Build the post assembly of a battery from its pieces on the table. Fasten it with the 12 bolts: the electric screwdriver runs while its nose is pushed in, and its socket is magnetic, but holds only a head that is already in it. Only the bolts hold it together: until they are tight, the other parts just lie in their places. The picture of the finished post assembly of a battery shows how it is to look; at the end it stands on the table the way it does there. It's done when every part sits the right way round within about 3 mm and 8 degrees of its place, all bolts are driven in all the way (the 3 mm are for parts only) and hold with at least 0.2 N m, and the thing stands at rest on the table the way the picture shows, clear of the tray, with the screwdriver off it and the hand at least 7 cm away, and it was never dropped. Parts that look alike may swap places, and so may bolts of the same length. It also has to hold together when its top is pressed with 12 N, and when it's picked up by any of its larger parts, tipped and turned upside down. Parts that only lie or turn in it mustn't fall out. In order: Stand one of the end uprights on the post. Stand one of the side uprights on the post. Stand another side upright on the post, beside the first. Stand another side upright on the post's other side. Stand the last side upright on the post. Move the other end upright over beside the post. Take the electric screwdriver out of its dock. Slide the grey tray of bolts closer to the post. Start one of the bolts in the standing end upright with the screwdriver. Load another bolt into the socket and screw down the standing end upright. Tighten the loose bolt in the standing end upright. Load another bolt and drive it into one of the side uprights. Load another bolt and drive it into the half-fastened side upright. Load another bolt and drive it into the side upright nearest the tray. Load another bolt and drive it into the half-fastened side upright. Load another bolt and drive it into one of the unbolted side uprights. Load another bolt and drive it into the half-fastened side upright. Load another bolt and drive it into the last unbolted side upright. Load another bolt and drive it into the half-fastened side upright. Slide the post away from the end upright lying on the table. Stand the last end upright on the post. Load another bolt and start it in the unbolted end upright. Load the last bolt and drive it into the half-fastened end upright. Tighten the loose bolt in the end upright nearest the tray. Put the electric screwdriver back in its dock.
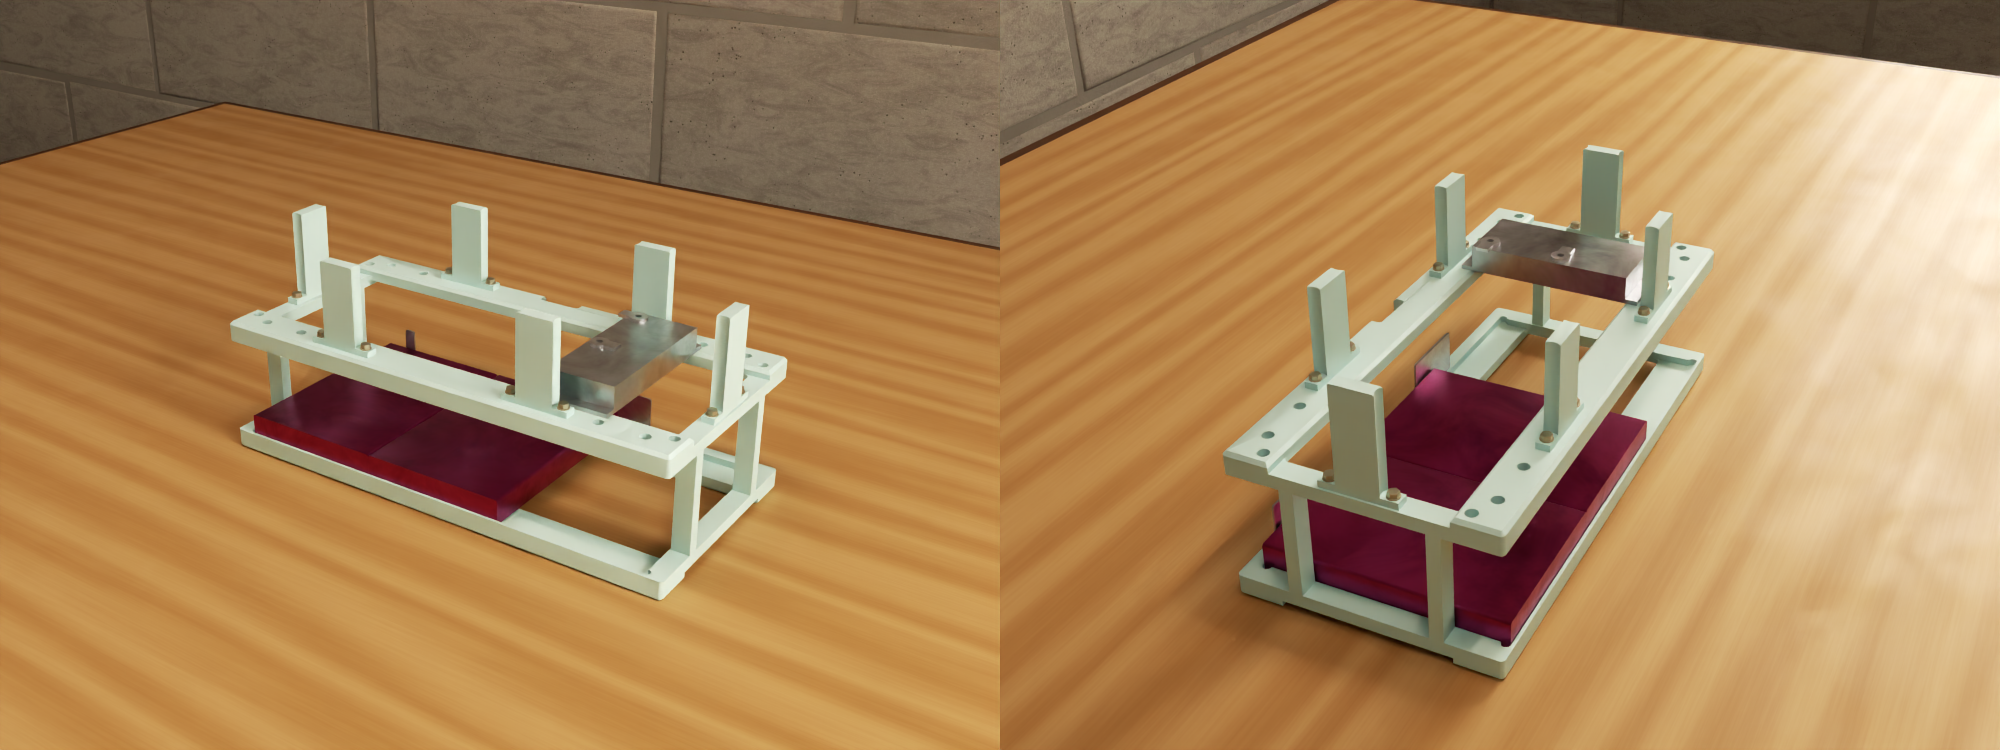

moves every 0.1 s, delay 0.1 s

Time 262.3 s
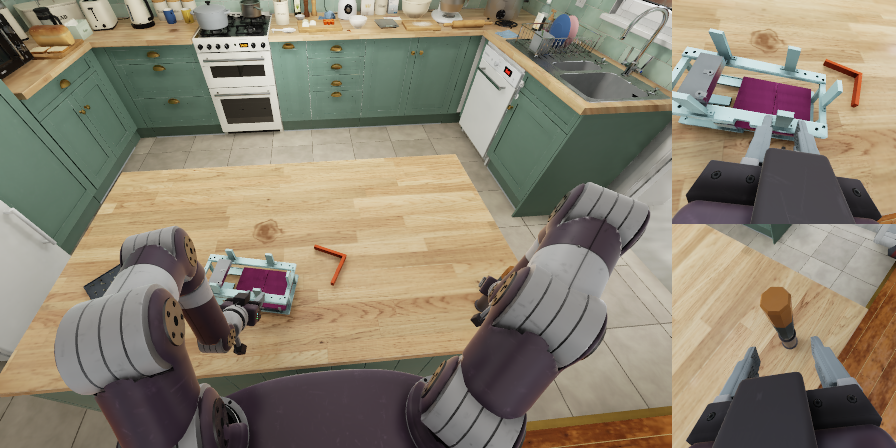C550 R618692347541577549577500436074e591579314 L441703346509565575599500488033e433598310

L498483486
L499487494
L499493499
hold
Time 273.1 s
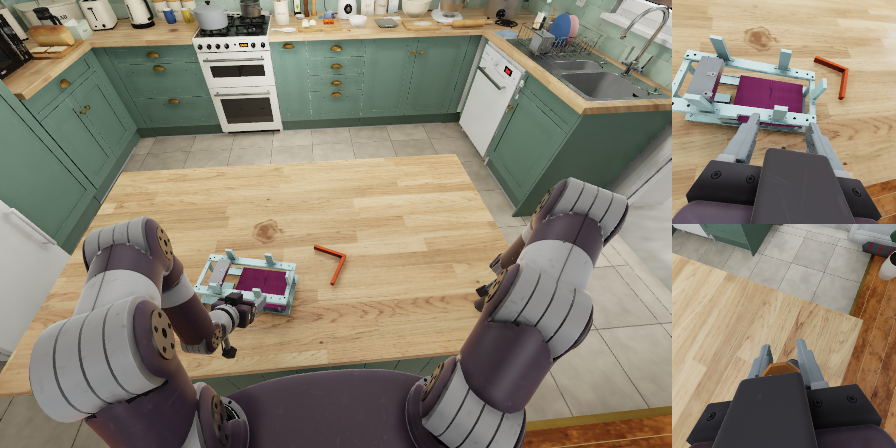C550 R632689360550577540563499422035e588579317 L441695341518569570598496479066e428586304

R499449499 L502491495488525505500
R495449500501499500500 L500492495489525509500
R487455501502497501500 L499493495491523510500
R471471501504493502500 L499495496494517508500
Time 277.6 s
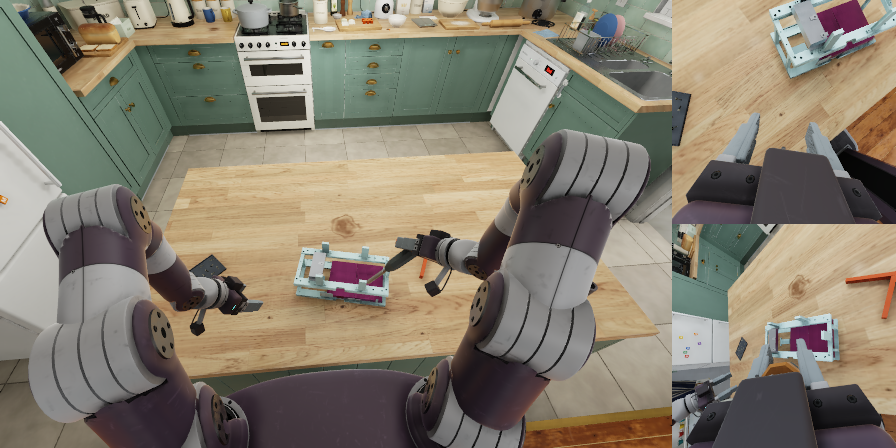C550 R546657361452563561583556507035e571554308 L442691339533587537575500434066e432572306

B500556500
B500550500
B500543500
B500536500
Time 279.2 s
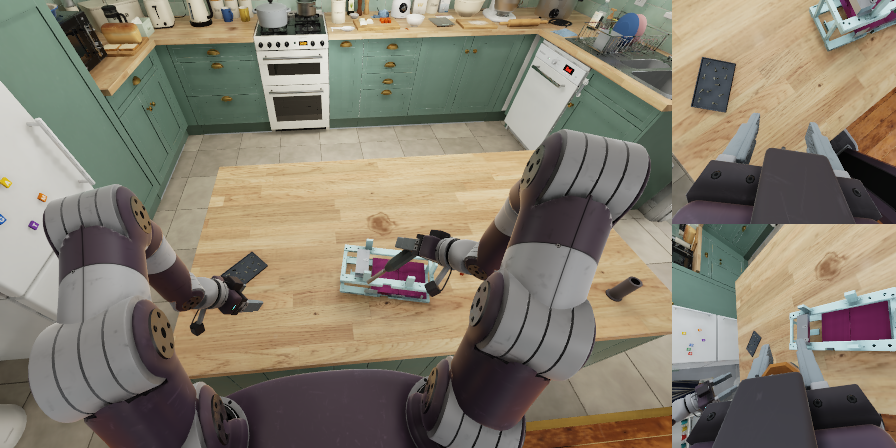C550 R546657361452563561583556507035e567554307 L442691339533587537575500434066e428572305

hold
hold
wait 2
L499500500
L498503504500500499500
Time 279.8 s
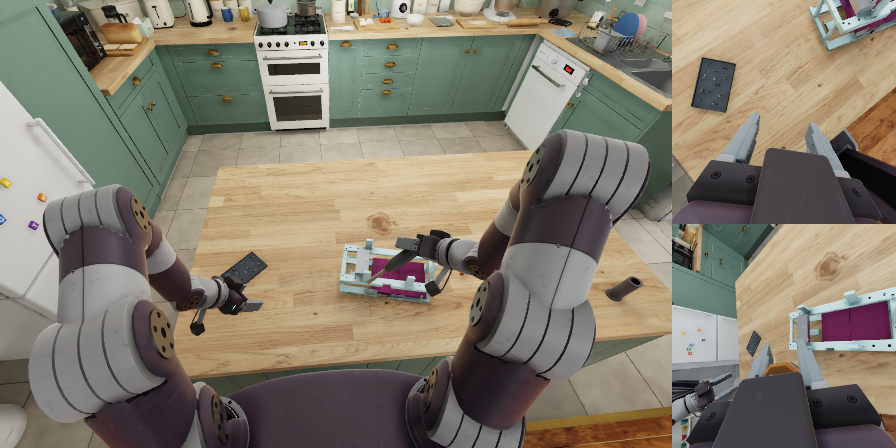C550 R546657361452563561582556507035e567554307 L442691339532587537575500434066e428572305

L495508510499499498500
L491515519499499496500
L487520527499499495500
L484525533499498495500
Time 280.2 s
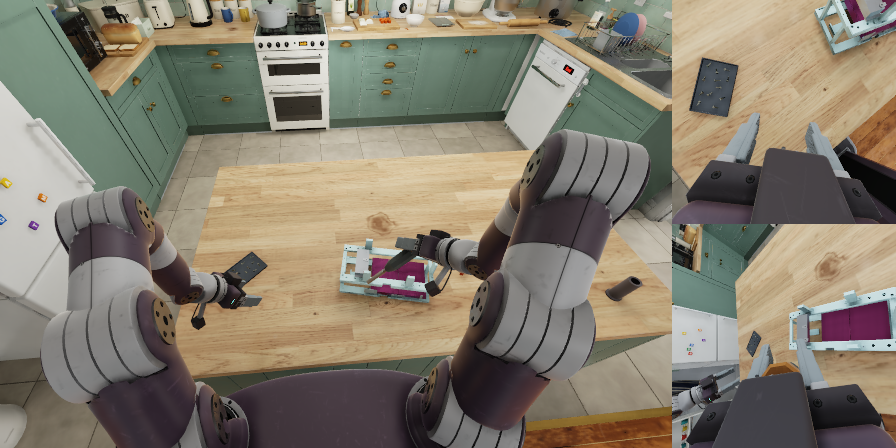C550 R546657361452563561582556507035e567554307 L439696346536586536576496435066e425577309

L483527536499499496500
L482527536499499497500
L481526536500500498500
L481527536
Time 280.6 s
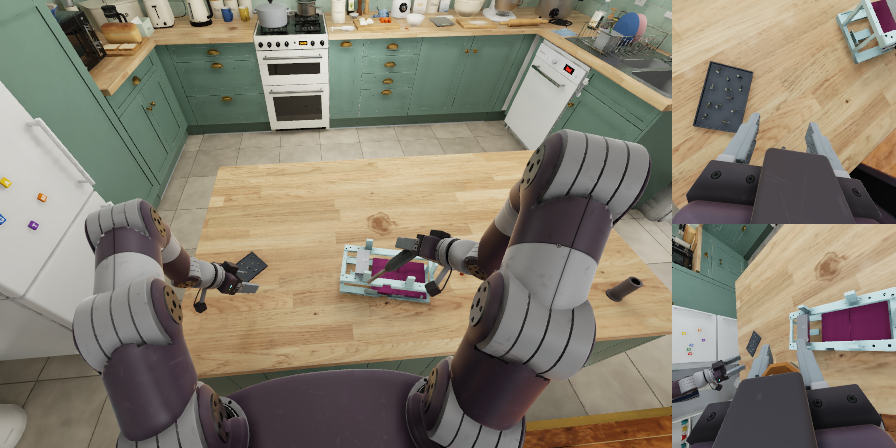C550 R546657361452563561583556507035e567554307 L431708361541584535576490436066e419592318

L481528537501500502500
L482528537501500503500
L482527537502501505500
L481525535503500506500
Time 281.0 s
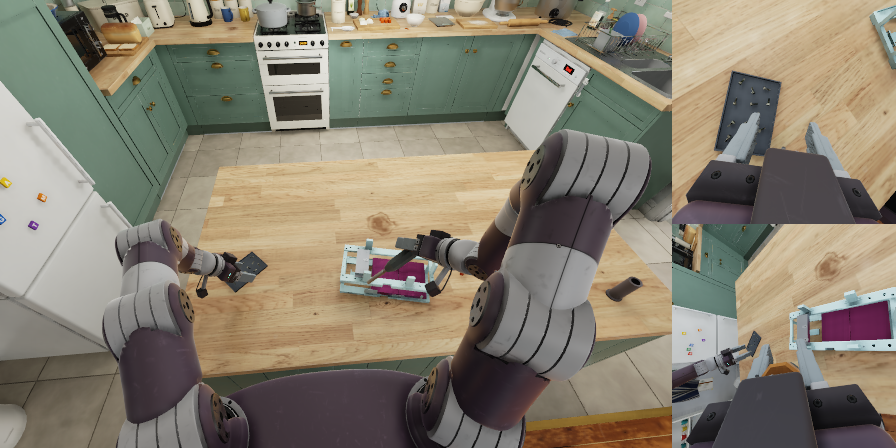C550 R546657361452563561583556507035e567554307 L423721377540585534575491434066e417610323

L483521530504499506500
L488515521504499505500
L494508513
L497503506502500502500
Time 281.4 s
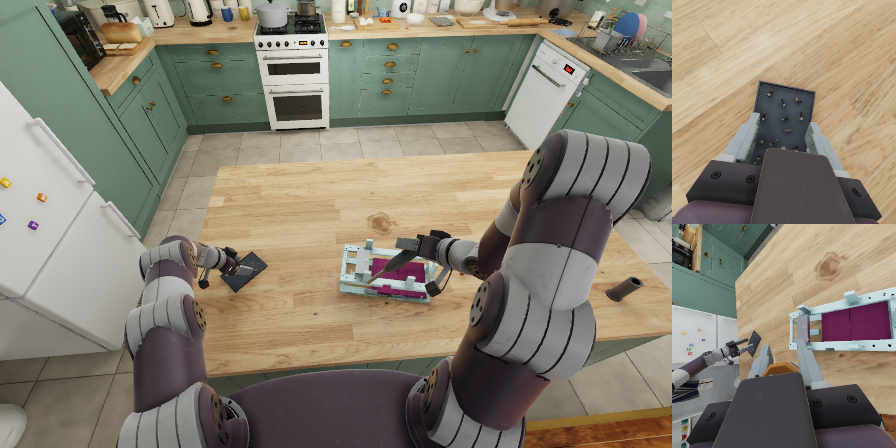C550 R546657361452563561583556507035e567554307 L417729388534587537575499434066e418627324

L499500502
hold
hold
hold
hold
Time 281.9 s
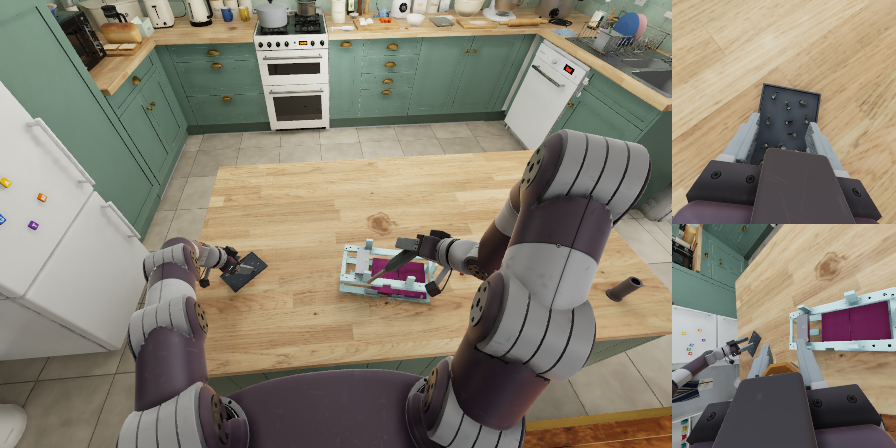C550 R546657361452563561583556507035e567554307 L417730390533586538575501434066e419630324

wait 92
L500499498
L501500496
L502501495499500500500
L502501495
L501502496
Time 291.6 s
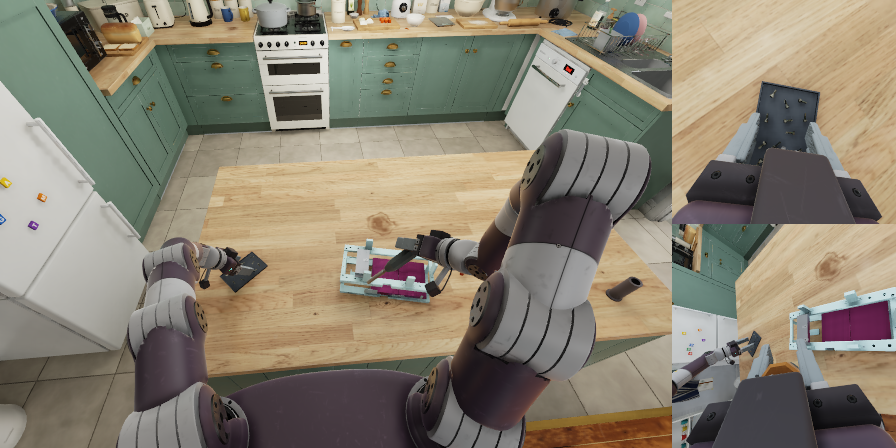C550 R546657361452563561583556507035e567554307 L417730389533587538575500434066e419630324

L500502497
L500502498
L501503499
L501503499
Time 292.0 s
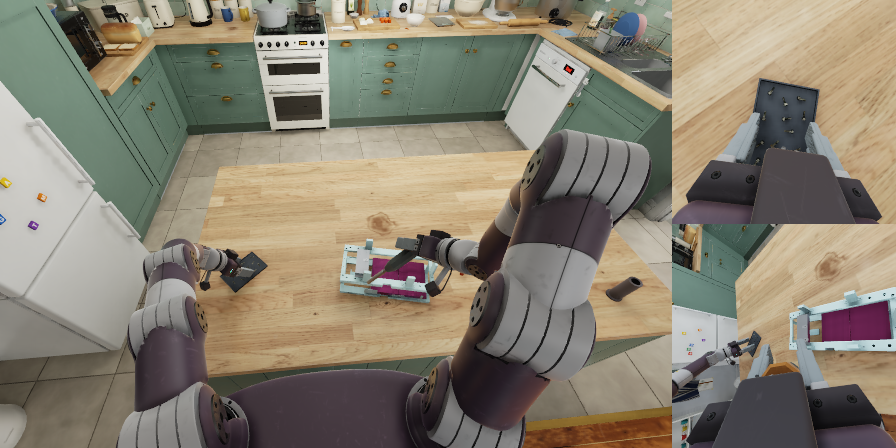C550 R546657361452563561583556507035e567554307 L417732388533587537575500434066e419630324

L500502499
L500501499
L500501499
hold
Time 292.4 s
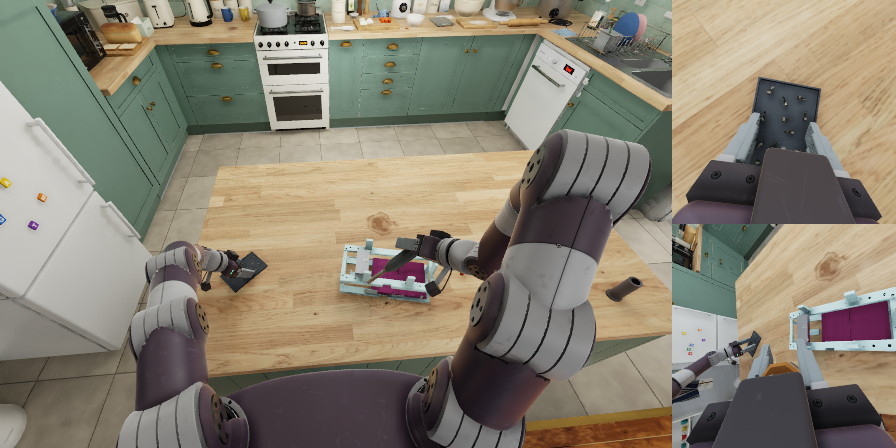C550 R546657361452563561583556507035e567554307 L417733388533587537575500434066e419632323

L500500499
L500500499
L501501499
hold
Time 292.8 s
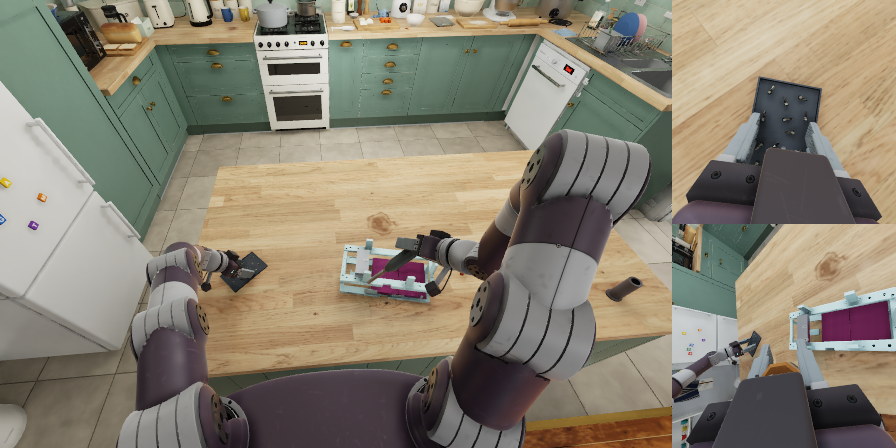C550 R546657361452563561583556507035e567554307 L417734388533587537575500434066e419633323

L500499499
hold
hold
hold
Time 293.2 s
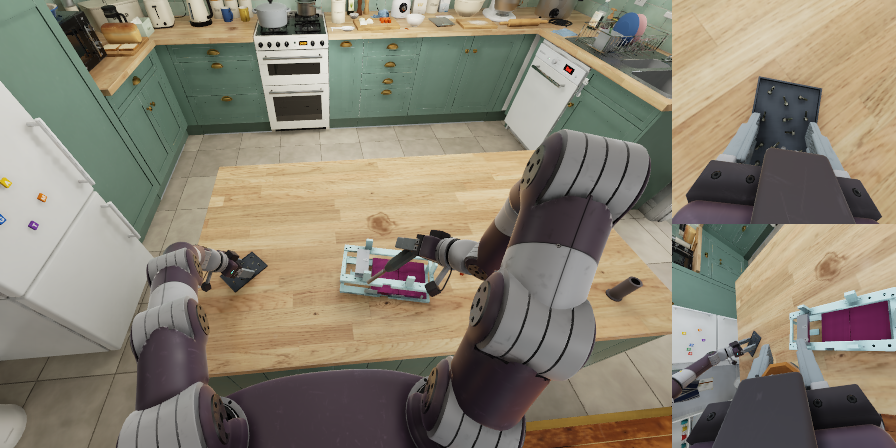C550 R546657361452563561583556507035e567554307 L417734388533587537575500434066e419633323

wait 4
L501500498500500500511
hold
hold
hold
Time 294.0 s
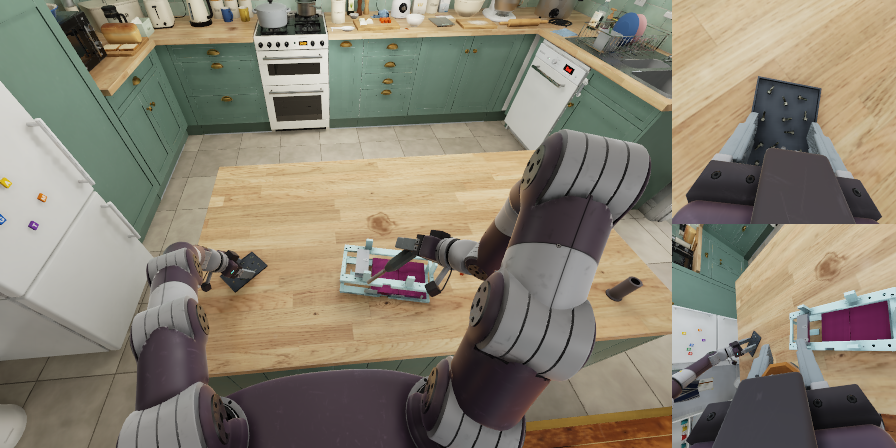C550 R546657361452563561582556507035e567554307 L417734388533587537575500434071e419633323

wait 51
L500499499
L500497499
L501493499
L502489498
L503486497
L507488493
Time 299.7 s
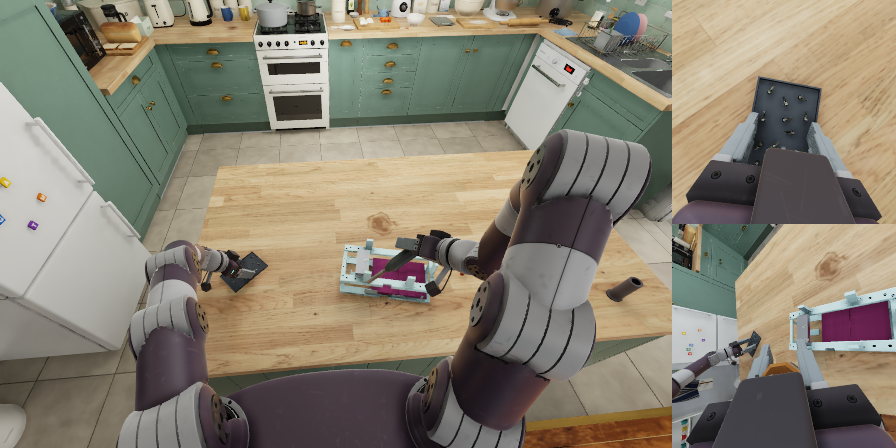C550 R546657360452563561583556507035e567554306 L418733387533587537575500434071e419631323

L512493490
L517495487
L520496484
L524496480
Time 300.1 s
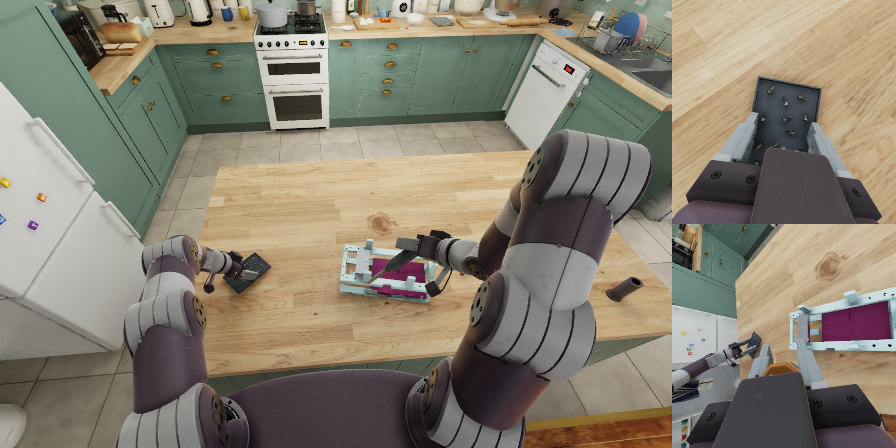C550 R546657360452563561583556507035e567554306 L423731384532587537575500434071e421624325

L528496477
L530496475
L531496474
L530496475
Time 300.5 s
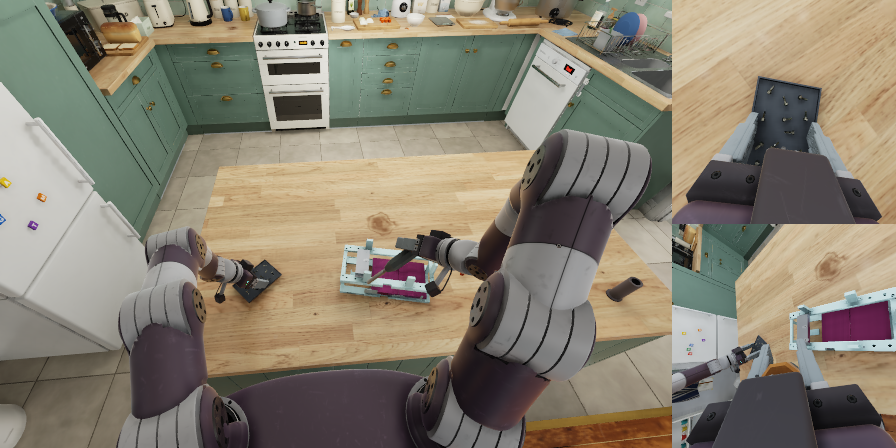C550 R546657360452563561583556507035e567554306 L434731375532587537575500434071e426617325

L530497475
L530497475
L530497475
L530497475
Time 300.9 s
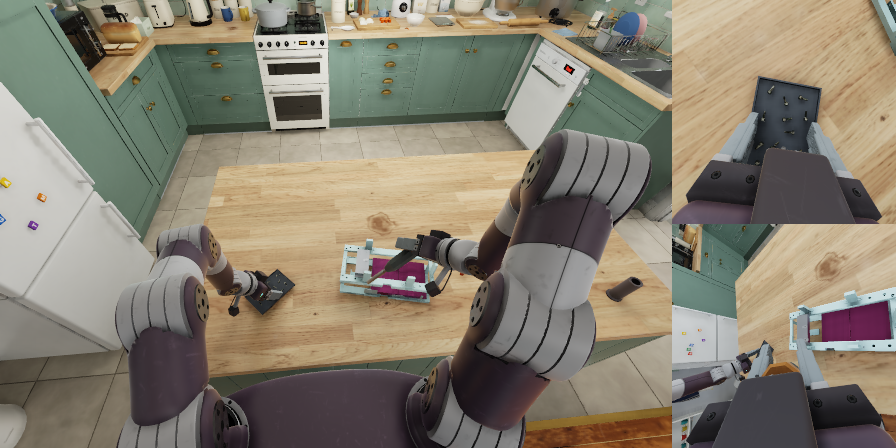C550 R546657360452563561583556507035e567554307 L447730365532587537575500434071e434613324

L530497475
L529497476
L529498476
L527498478
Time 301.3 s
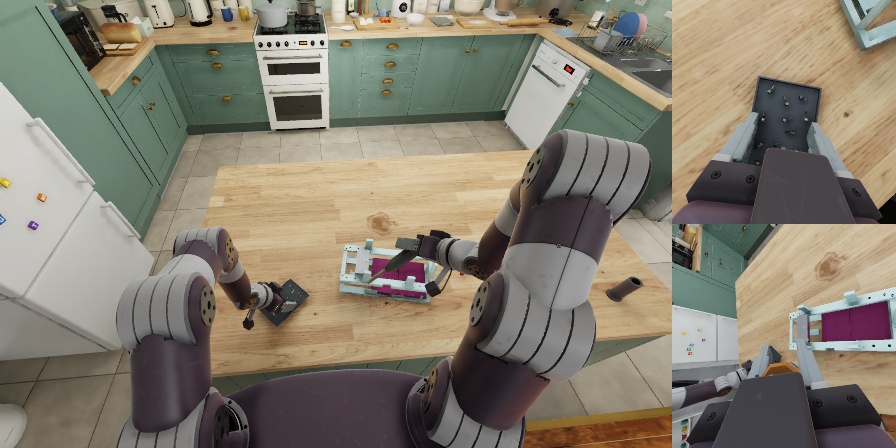C550 R546657361452563561582556507035e567554307 L462730354532587537575500434071e446612321

L523497480
L518497484
L514497487
L510497491
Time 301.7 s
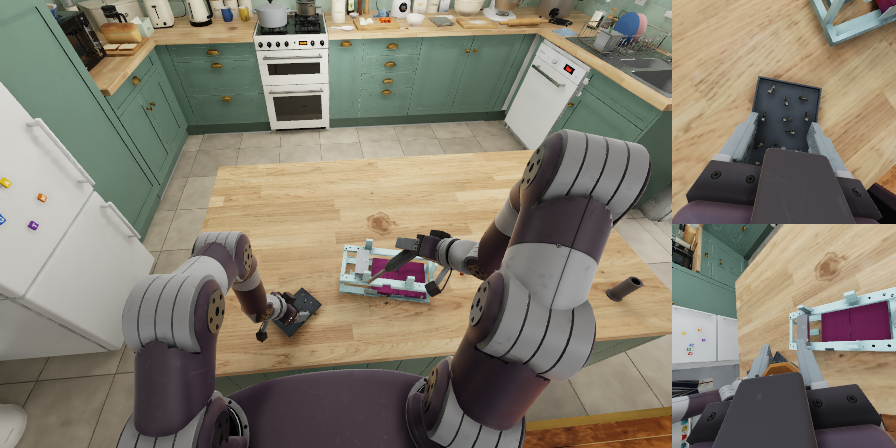C550 R546657361452563561582556507035e567554307 L470731348532587537575500434071e452611319

L506496494
L502499496
L500502498
hold
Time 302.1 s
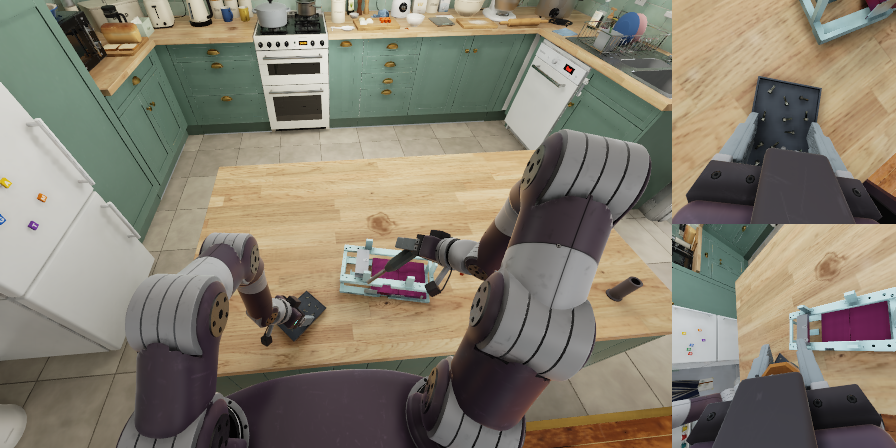C550 R546657361452563561582556507035e567554307 L474731345533587536575499434071e454611318

hold
L499497498
hold
hold
hold
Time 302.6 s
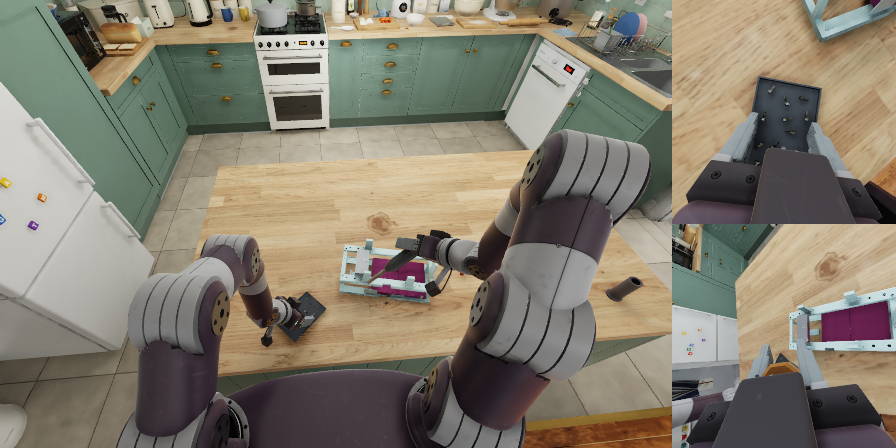C550 R546657361452563561582556507035e567554307 L474732345533587536575499434071e454613319

L499499499
L499500499
L499500498
L500499498
L500499498
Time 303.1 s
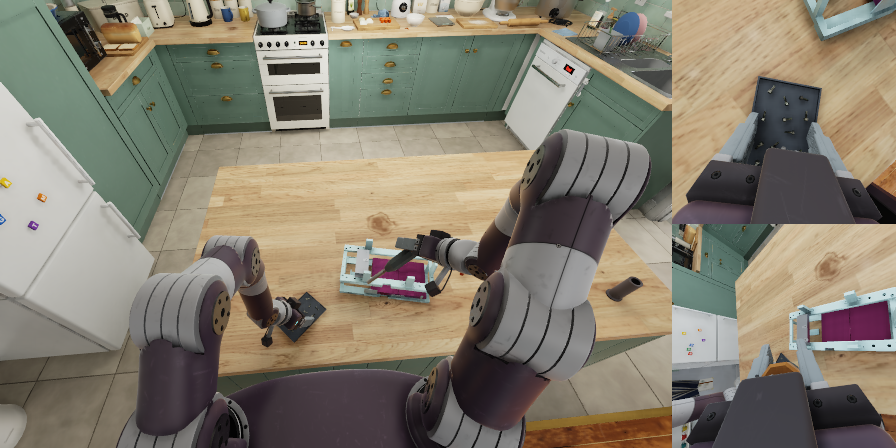C550 R546657361452563561582556507035e567554307 L474733345533587536575499434071e454614319

L499499499
L499499499
L499500499
L499501499
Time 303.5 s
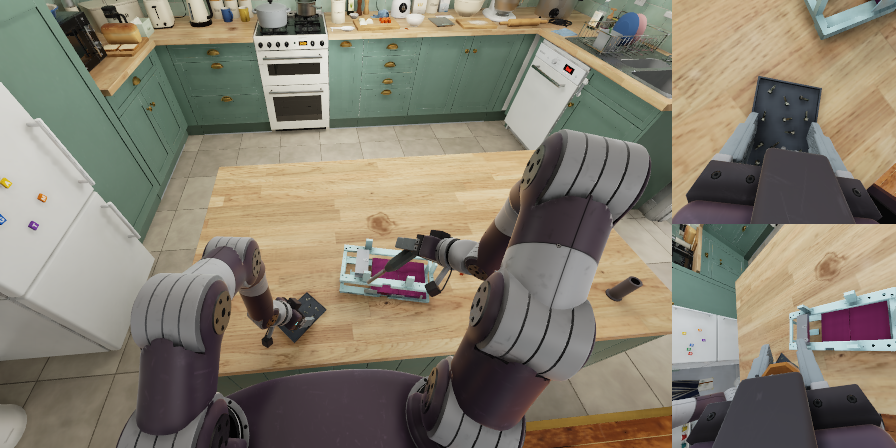C550 R546657361452563561582556507035e566554307 L474734346533587537575500434071e454614319

hold
L499499499500500500500
hold
hold
hold
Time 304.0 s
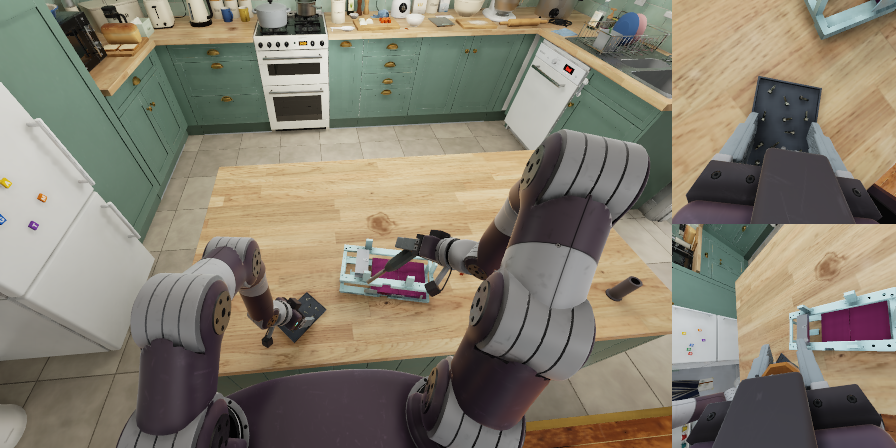C550 R546657361452563561582556507035e567554307 L474734346533587537575500434071e454614319

hold
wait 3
L499499499500499499495
hold
L499500498500500500500
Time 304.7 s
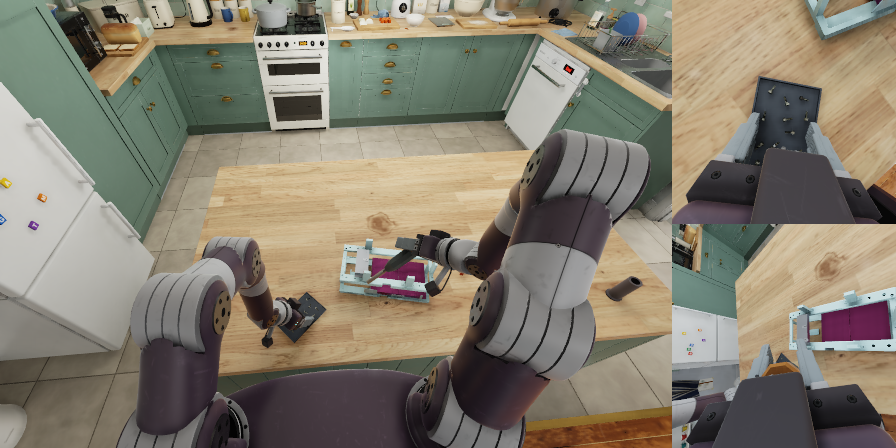C550 R546657361452563561582556507035e567554307 L473734346533587537575500434066e454614319

L500500498
hold
hold
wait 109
L499495499
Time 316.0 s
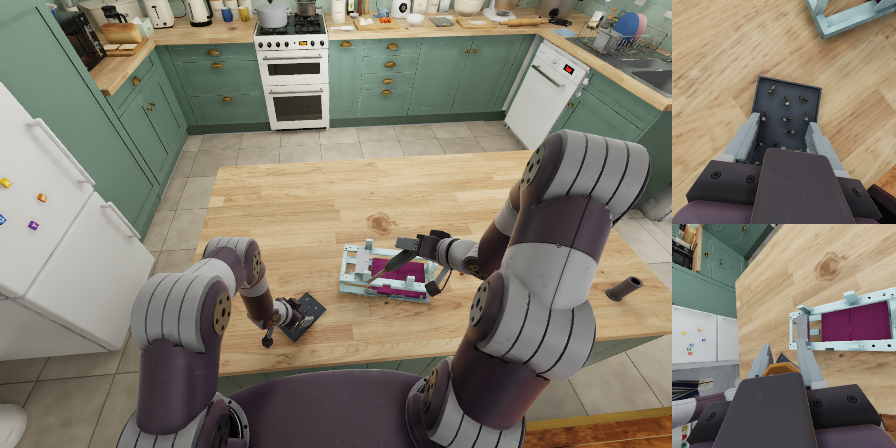C550 R546657361452563561582556507035e567554307 L474734345533587537575500434067e454614319

L499489498
L499486496500508503500
L498487492499519508500
L497493489499527512500
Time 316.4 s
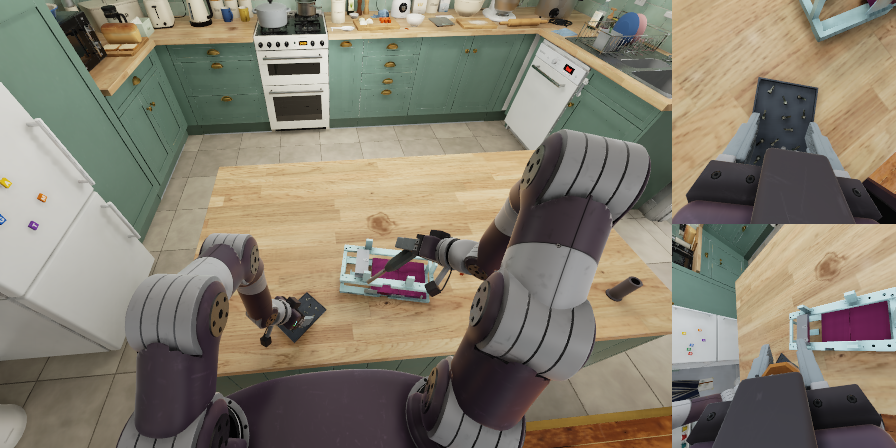C550 R546657361452563561582556507035e567554307 L473730345533588535572501431066e454610318

L497499487500533514500
L496503486499536514500
L495503486499537513460
L495503486499537512460
